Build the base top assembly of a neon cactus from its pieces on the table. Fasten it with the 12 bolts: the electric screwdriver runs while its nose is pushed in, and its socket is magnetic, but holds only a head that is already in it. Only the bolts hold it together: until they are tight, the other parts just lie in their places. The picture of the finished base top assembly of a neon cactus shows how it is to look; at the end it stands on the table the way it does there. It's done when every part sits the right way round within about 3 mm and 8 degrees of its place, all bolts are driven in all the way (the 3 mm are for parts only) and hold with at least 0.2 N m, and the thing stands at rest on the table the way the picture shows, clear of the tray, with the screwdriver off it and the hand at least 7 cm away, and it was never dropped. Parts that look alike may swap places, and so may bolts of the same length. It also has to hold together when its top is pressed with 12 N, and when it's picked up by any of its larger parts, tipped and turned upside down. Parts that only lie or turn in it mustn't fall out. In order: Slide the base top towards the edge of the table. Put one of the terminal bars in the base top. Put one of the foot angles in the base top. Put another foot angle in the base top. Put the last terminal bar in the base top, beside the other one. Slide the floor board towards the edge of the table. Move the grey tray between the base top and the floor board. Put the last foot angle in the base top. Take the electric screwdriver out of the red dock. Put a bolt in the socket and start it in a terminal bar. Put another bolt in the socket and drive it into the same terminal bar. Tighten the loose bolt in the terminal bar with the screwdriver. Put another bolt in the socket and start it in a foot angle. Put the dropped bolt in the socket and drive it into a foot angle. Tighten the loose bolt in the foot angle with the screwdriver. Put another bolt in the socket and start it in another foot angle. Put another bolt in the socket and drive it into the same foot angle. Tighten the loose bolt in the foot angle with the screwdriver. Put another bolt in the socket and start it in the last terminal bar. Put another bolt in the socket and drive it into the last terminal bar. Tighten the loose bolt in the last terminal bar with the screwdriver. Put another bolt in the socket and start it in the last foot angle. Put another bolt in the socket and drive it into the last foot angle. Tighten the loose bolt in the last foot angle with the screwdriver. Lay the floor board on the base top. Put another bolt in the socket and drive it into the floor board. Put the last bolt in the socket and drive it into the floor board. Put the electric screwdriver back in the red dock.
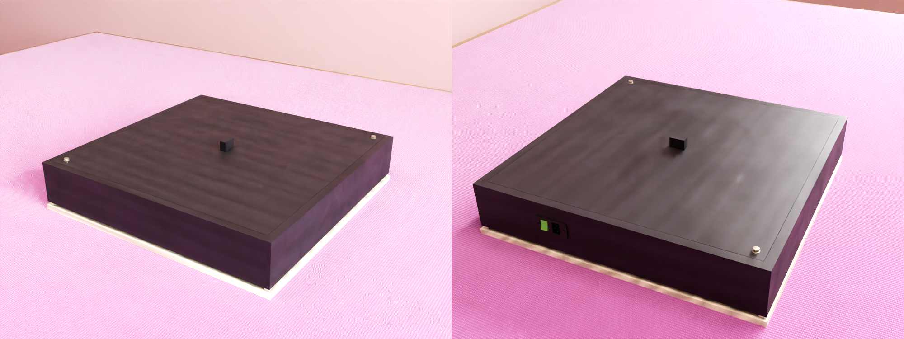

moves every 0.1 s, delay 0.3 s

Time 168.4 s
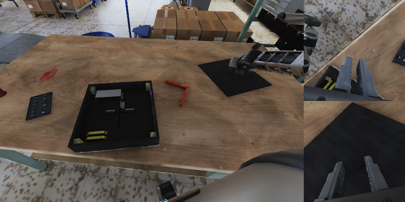C550 R619611403531568567591500459035e605541302 L391574292499600499451500587010e371518223 E480550

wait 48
R501501501
R502504502
R504508504
R507512507
R508515509500501501500
R506514506
R503512503
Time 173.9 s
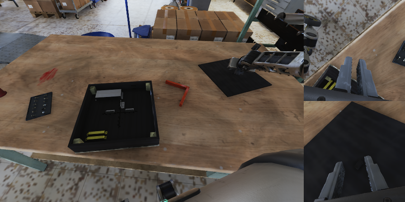C550 R620613405531568567591500459035e603543304 L391574292499600499451500587010e371518223 E480550

R501508500
R499505500
hold
R500501500
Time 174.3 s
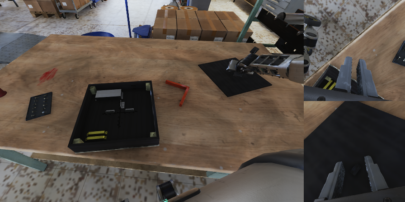C550 R622619407530568566591501458035e599547307 L391574292499600499451500587010e371518223 E480550

hold
R500500500500500500464
hold
hold
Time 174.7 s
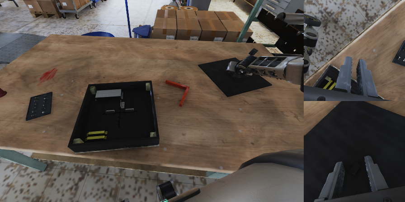C550 R622620407531568566591501458035e598547307 L391574292499600499451500587010e371518223 E480550

hold
hold
hold
hold
hold
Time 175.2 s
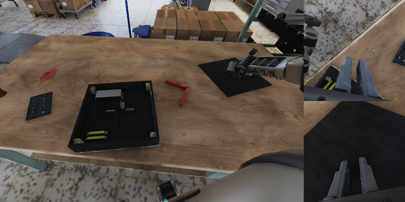C550 R622620407531568566590500457018e598547307 L391574292499600499451500587010e371518223 E480550

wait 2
R500500499
R499500496
R498500491499499501500
R496501486498499501500
R495501480497499501500
R493501474496500502500
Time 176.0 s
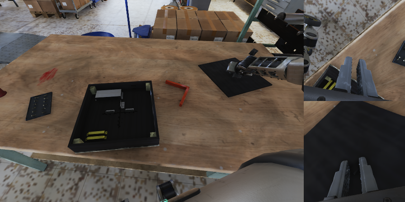C550 R622620404530569566591500458018e600547306 L391574292499600499451500587010e371518223 E480550

R493501470495500503500
R492502467494499503500
R492502465494499502500
R491501464494499502500
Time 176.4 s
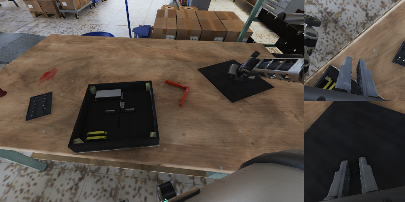C550 R619620395529573562590501457017e607543299 L391574292499600499451500587010e371518223 E480550

R491501465495500503500
R491501465494500503500
R491501466494499502500
R491501465494499502500
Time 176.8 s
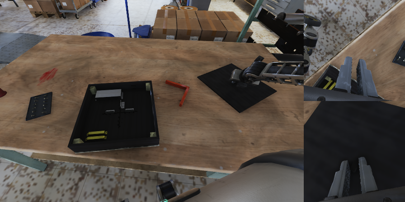C550 R615620381526578557591501458016e614538290 L391574292499600499451500587010e371518223 E480550

R491501464494499503500
R491502464494499503500
R491502464494499502500
R491501464494499502500
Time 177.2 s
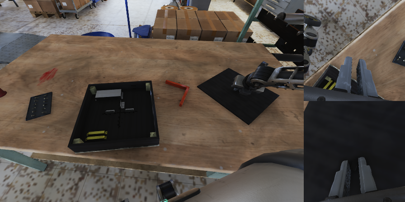C550 R611621364523584550590501457015e618534282 L391574292499600499451500587010e371518223 E480550

R492501464494499503500
R493500465495499503500
R492500467495499503500e505494480
R500500501500500500500e500500501
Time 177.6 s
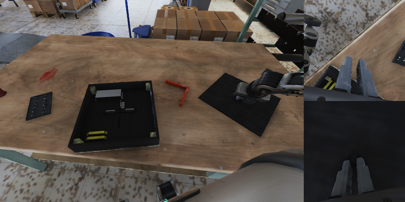C550 R607621349519589542591500458000e621530274 L391574292499600499451500587010e371518223 E481550

hold
hold
hold
R501500501
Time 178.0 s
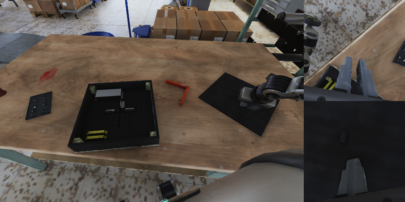C550 R607621348519589541591500458000e622529272 L391574292499600499451500587010e371518223 E481550

hold
hold
hold
hold
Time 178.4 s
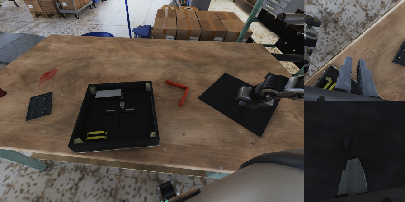C550 R607621348519589542591500458000e622529273 L391574292499600499451500587010e371518223 E480550

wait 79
R500498500
R500496500500500500514
R500493500500501500509
R500491501500502500513
R501492505499505501500
R503494509497509502505
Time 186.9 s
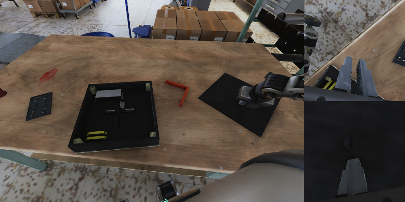C550 R607620348519589541591500458011e622529272 L391574292499600499451500587010e371518223 E480550

R504496512496513502500
R505497513496515503508
R505499514496515503500
R504499515496515503500
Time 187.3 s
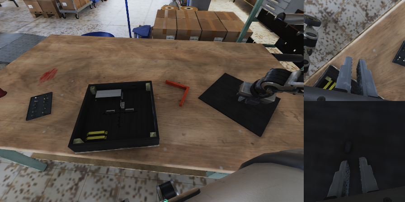C550 R608617350521590537586501449018e621530275 L391574292499600499451500587010e371518223 E480550

R503499512497512502500
R502499508498508501500
R501500504499504500500
hold
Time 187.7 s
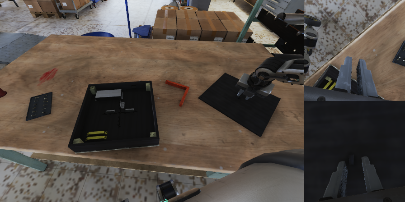C550 R610616356524593527573501431026e619533281 L391574292499600499451500587010e371518223 E480550

R500500500500500500500
hold
hold
hold
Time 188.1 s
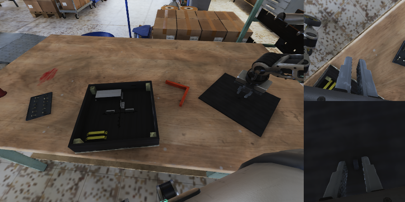C550 R610616358525594524569500428026e618534283 L391574292499600499451500587010e371518223 E480550

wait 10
R501502500
R501505500500501500500
R501508500
R500509500
R500508500
R500507499
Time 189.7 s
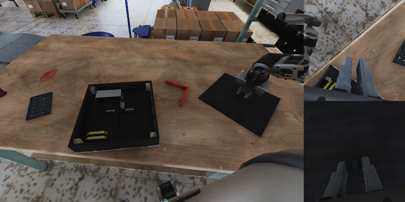C550 R611618358525594524568500427026e618534284 L391574292499600499451500587010e371518223 E480550

R501505500
hold
hold
R500500500500500500474
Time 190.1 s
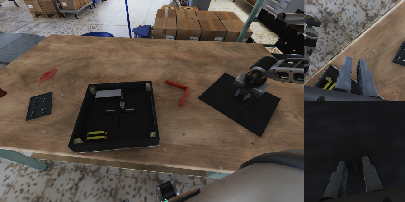C550 R611621358525594524568500427026e617535285 L391574292499600499451500587010e371518223 E480550

hold
hold
hold
hold
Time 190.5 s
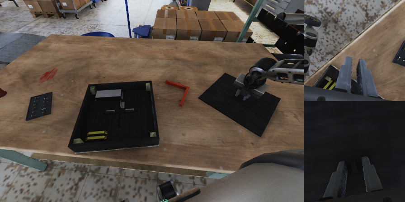C550 R611621358525594524568500427007e617535285 L391574292499600499451500587010e371518223 E480550

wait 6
R500500499
R499499498
R498498495
R497497490
R494496485
R491496480
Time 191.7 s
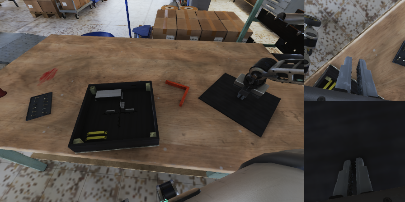C550 R611621357525594524568500427007e617535284 L391574292499600499451500587010e371518223 E480550

R489496475
R487498473
R486499473
R487499473
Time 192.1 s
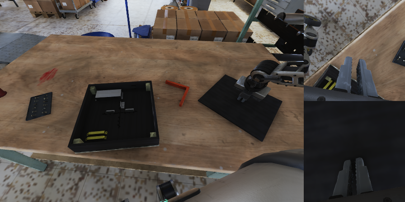C550 R608620350525594524568500427007e620532279 L391574292499600499451500587010e371518223 E480550

R488500473
R488501473
R489501477
R492501481
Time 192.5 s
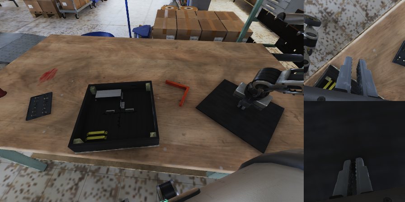C550 R602620339525594524568500427007e621529274 L391574292499600499451500587010e371518223 E480550

R495501487
R497501492
R498501496
R500501497
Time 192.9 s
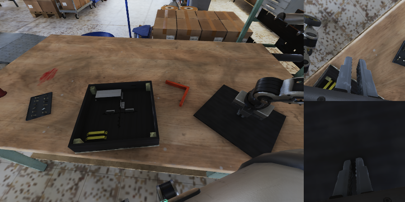C550 R598620329525594524568500427007e622527271 L391574292499600499451500587010e371518223 E480550

hold
hold
hold
hold
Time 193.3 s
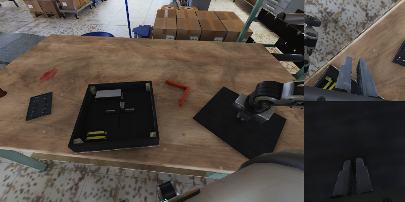C550 R597621328525594524568500427007e622527271 L391574292499600499451500587010e371518223 E480550

hold
hold
hold
R500500500500501500523
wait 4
R500496500
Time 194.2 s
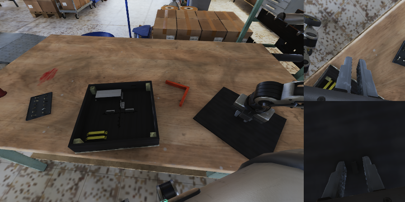C550 R597621328525594524568500426030e622527271 L391574292499600499451500587010e371518223 E480550

R501491499
R501484499e503497488
R500478500
R495474501499499501500
R488473502498499502500
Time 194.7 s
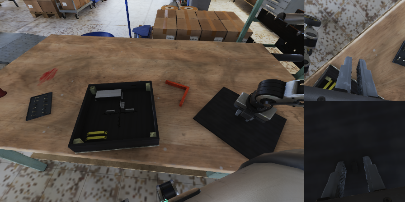C550 R598616328525594524568500427030e622526268 L391574292499600499451500587010e371518223 E480550

R475476502497499503500
R462480503496498503500
R454484504495498504500
R451485505495498504500
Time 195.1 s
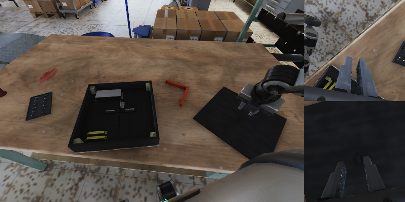C550 R590605328522595521569500428030e623525266 L391574292499600499451500587010e371518223 E480550

R450486504496499504500
R449487503496499504500
R449486504495498505500
R450485505495498505500
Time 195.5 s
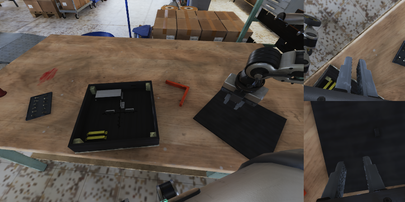C550 R572599330517597516571500429030e619531279 L391574292499600499451500587010e371518223 E480550

R449485505495498504500e473508540
R449485505496498504500 Le500500500
R449486505496498504500e467504538
R450486505495498504500
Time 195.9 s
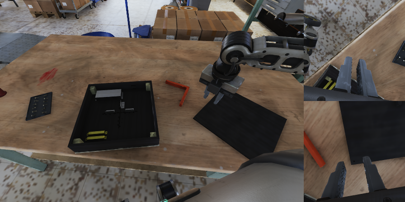C550 R550594332510599510572499431030e610537297 L391575292499600499451500587010e371518223 E480550

R451484506496499505500
R455487504496499505500
R466490503497499503500
R479493501498499502500
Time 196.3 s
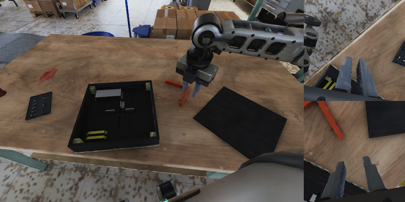C550 R526586335503600503574500433030e596538312 L391573292499600499451500587010e371518223 E480550

R490496501
R497499501
hold
hold
